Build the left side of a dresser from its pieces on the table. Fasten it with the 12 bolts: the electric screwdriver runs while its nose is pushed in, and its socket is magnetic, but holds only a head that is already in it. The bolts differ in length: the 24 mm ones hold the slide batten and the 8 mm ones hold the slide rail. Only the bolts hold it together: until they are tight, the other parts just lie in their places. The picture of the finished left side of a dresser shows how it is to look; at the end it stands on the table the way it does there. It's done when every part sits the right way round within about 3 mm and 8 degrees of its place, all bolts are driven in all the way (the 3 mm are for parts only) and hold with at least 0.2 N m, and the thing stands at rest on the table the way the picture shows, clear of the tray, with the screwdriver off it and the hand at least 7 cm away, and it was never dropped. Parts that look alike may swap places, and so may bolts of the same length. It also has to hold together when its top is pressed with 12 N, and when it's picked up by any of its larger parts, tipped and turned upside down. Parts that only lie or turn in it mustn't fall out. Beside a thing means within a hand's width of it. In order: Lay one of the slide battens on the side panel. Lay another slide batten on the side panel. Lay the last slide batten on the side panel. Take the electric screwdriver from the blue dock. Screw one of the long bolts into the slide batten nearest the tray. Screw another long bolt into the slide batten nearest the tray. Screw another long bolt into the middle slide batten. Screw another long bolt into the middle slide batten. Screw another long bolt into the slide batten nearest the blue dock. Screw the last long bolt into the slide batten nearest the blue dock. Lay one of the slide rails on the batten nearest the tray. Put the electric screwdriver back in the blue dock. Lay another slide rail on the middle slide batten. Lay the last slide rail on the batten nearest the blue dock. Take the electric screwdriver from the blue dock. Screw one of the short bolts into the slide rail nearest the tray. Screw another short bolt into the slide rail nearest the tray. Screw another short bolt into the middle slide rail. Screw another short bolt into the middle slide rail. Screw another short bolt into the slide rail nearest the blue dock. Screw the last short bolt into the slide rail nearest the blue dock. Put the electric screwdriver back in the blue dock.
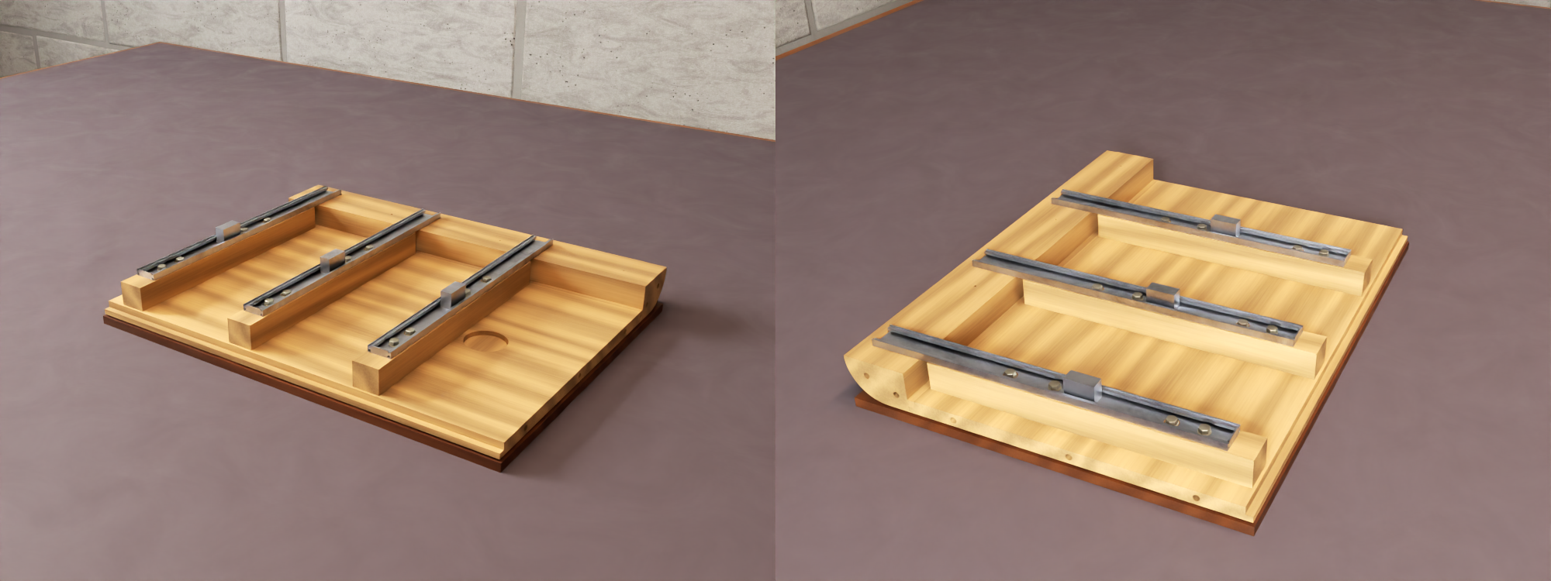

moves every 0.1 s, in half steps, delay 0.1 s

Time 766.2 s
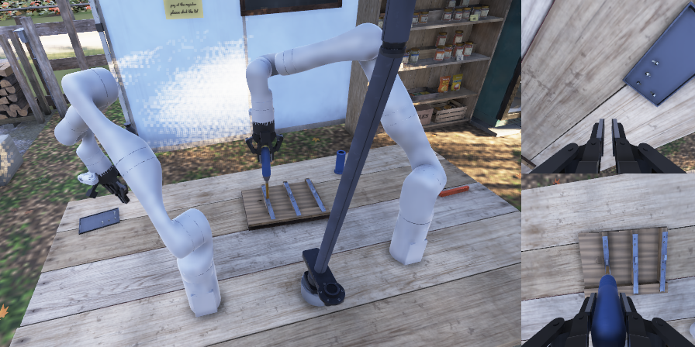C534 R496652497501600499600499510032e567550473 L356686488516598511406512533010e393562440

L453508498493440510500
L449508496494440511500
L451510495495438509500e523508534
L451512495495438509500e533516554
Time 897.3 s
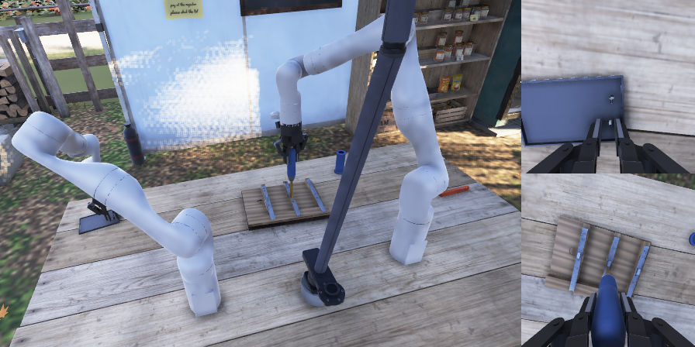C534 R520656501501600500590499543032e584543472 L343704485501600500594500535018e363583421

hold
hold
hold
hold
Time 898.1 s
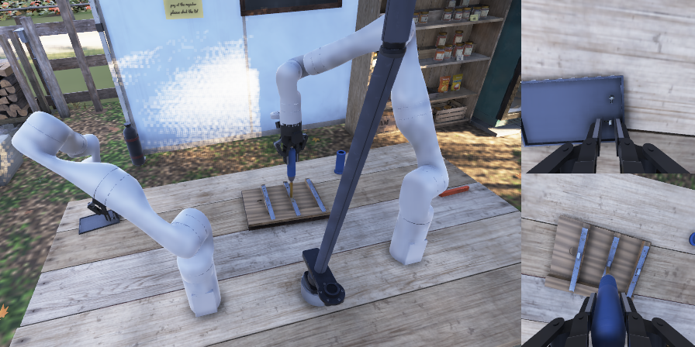C534 R520656501501600500590499543032e584543472 L343704485501600500594500535018e363583421

hold
hold
hold
hold
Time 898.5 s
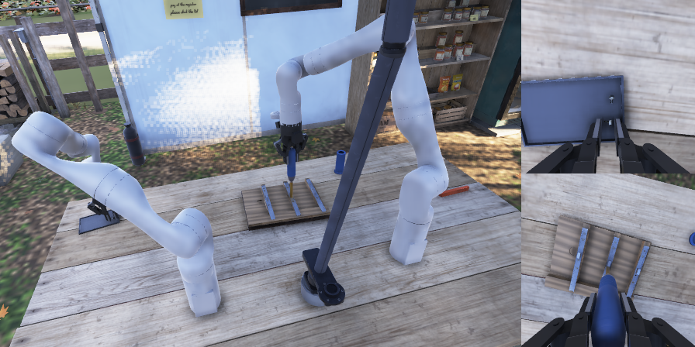C534 R520656501501600500590499543032e584543472 L343704485501600500594500535018e363583421

hold
hold
hold
hold
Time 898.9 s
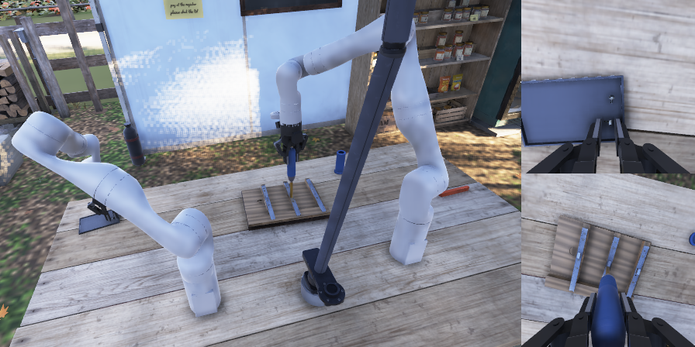C534 R520656501501600500590499543032e584543472 L343704485501600500594500535018e363583421

hold
hold
hold
hold
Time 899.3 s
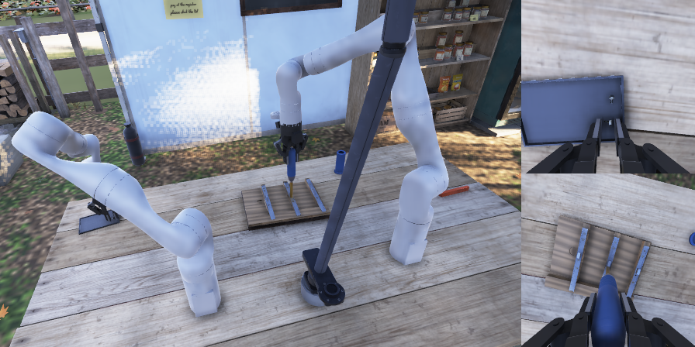C534 R520656501501600500590499543032e584543472 L343704485501600500594500535018e363583421

hold
hold
R503504499 L502500501
R503492499 L502490501
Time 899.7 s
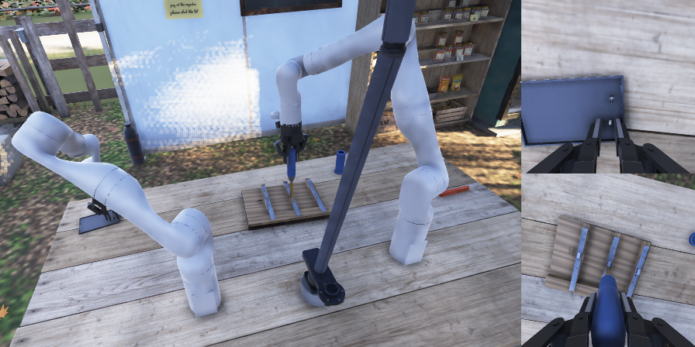C534 R520656501501600500590499543032e584543472 L343704485501600500594499535018e363583421

R502472501 L500482500499510502500
R500448500 L498484499499528502500e497500489
R499428502 L496494499499546502492e485514483
R499444502 L496500499497556501500
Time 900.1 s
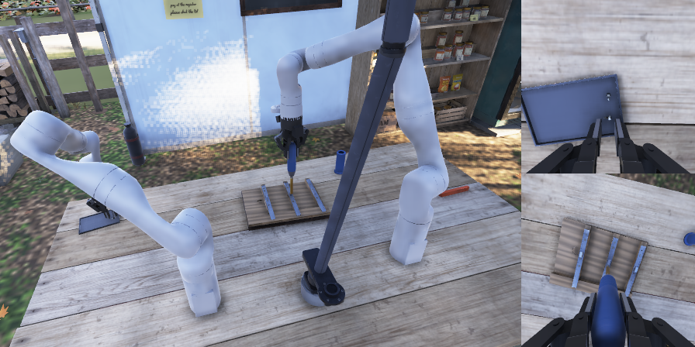C534 R520646501501600500590499543032e587542469 L343702485499600499599501516016e362584419

R499464502 L496498501497560503500e487518489
R498482499 L496498501497560503500
R498492499 L494502498497558501500
L496498501497558501500
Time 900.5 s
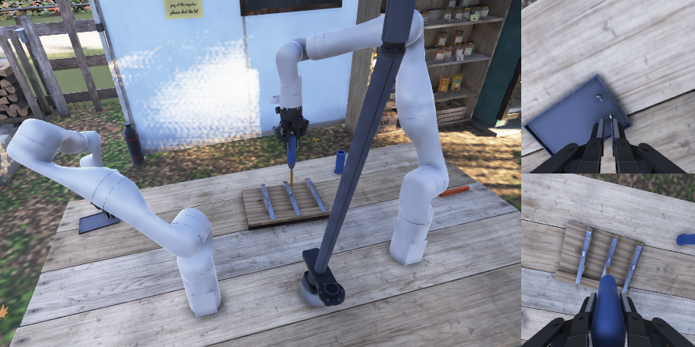C534 R520642501501600499590499543032e587541468 L342701485497600498596502471010e359587418

L496500501497558503500
L497502501495556503500
L496502501496554501500e490516497
L496500501496550501500
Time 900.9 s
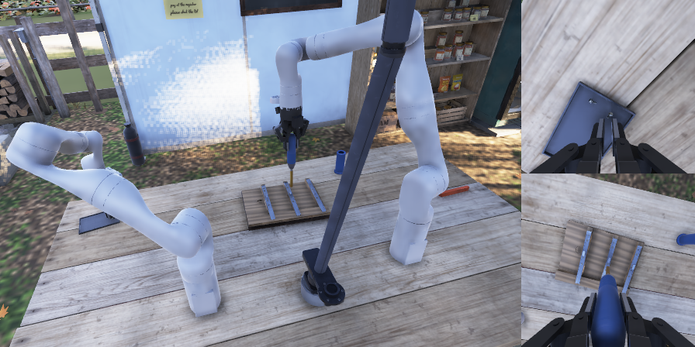C534 R520642501501600499590499543032e587541468 L341701486495600497575502434010e358589417

L496500499497542501500
L499500502497538501500
L500500500496536501500
L499500502496534501500e494512498
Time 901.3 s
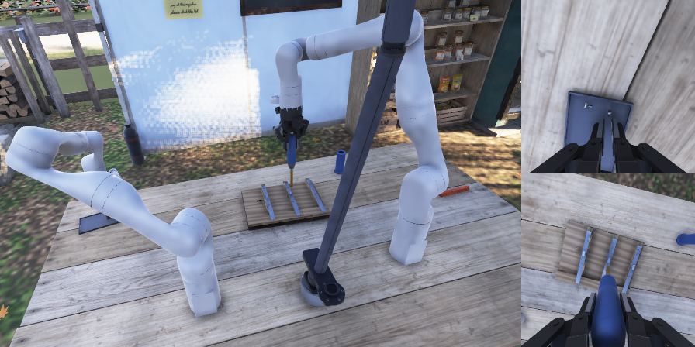C534 R520642501501600499590499543032e587541468 L340701485493600497551501414010e357590417

L497502501497530501500
L498508499497520501500
L500510500
L502512501500502500500
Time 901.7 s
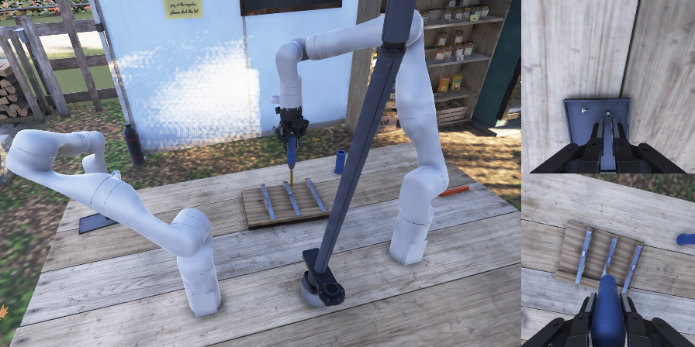C534 R520642501501600499590499543032e587541468 L340703486492600496537500407010e356593417

L498508499
L500506500
L500506500
L500506500
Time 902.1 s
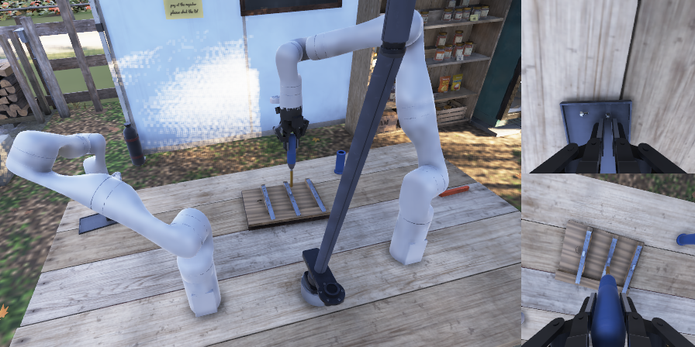C534 R520642501501600499590499543032e587541468 L340704486492600496537500407010e356593417

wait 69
L500502500500500500495
R492492498 L500502500500500500495
R483482495 L500502500500500500495
R468468490
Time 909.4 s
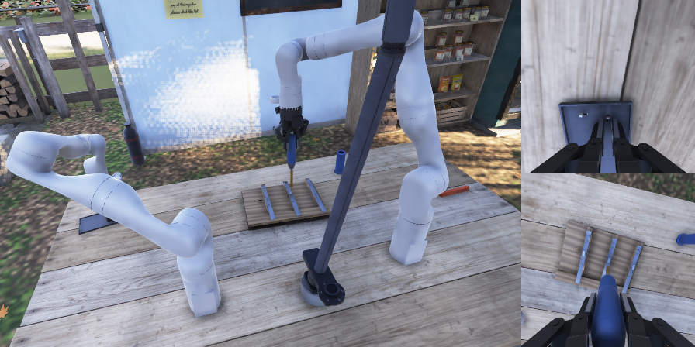C534 R519641501501600499590499543032e586541468 L340705486492600497537500407003e356593417

R451458489e476510511
R437450487
R431446487 L500500500
R423450484 L500494500
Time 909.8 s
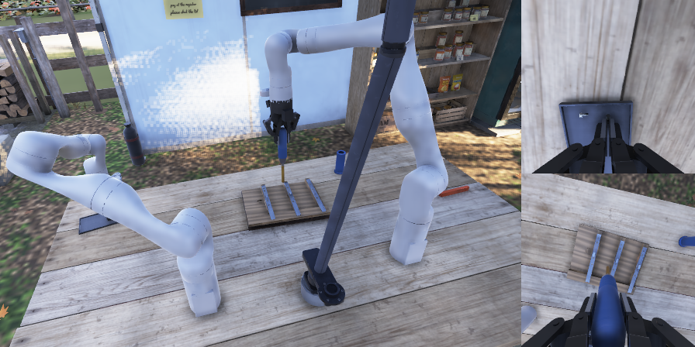C534 R508632498501600499590499543032e578544471 L340705486492600497537500407002e356593417

R421456484 L500484500
R425464485 L500470500
R435470488 L502462501
R452480491 L502466501
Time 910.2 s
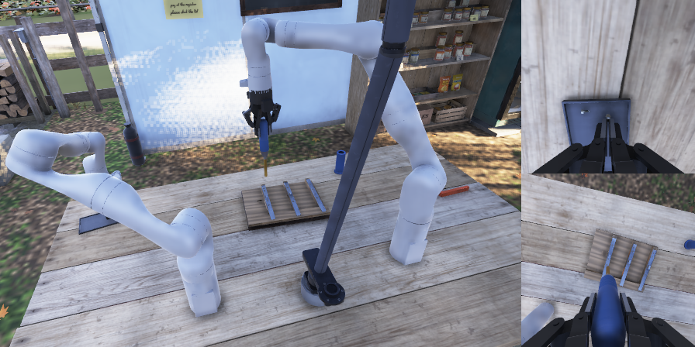C534 R492622495501600499590499543032e563551472 L340700486492600497537500407002e357590416

R470488495 L500476500
R486494498 L498488499
hold
R500498500 L500500500
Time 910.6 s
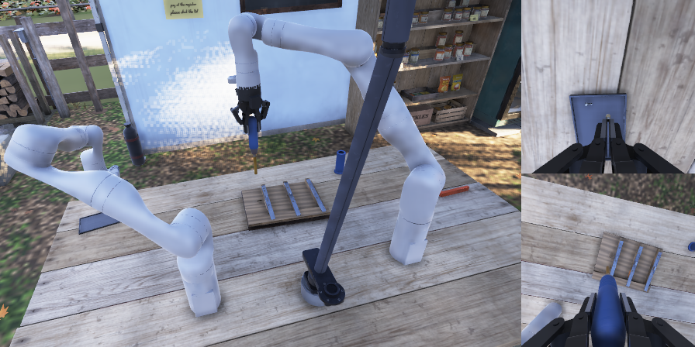C534 R486621494501600499590499543032e559554472 L340696486492600497537500407002e358588415

R500496500
hold
hold
hold
hold
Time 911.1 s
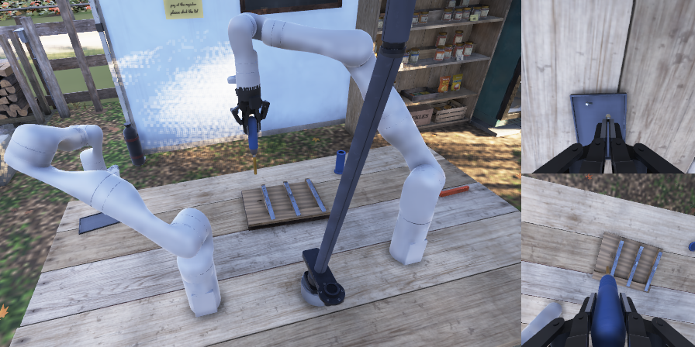C534 R486620494501600499590499543032e559554472 L340696486492600496537500407002e358588416

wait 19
L506498500501500498500
L516496501500502494500
L537494501499504489500e495508496
L566490502500506481500
L590486501500510475500
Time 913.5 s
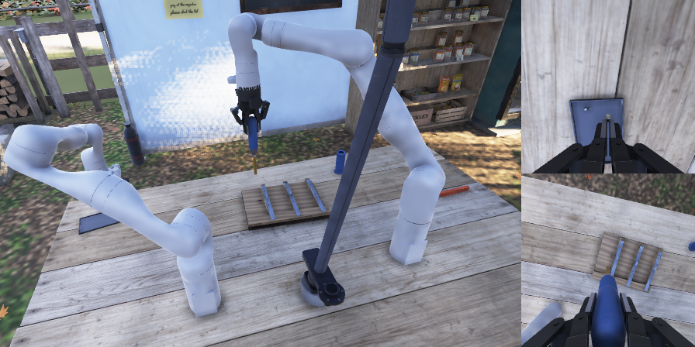C534 R486620494501600499590499543032e559554472 L346695486498600497535498407002e357589414

L602480503498510472500
L607480506499510470500e494514505
L609480507499512468500
L606484504498512468500
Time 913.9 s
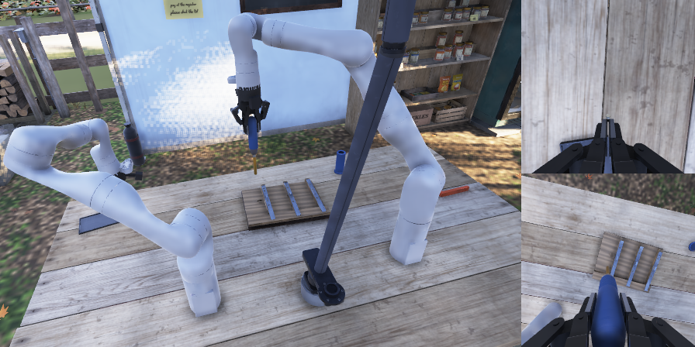C534 R486620494501600499590499543032e559554472 L368691487518598496527491404002e356591415

L606484504499510468500
L608486503500510466500e486532506
L610488503502510467500
L612492504502510467500
